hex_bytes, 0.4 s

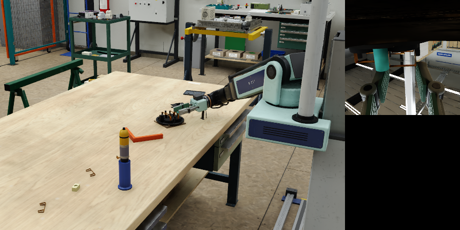R 44 666 1927, -86 14 -49, 50 -1 -87, 36. Base. Camera 1488, 1 34 94, 100 -2 0

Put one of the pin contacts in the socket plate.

7FC8017FF800800800790800800800
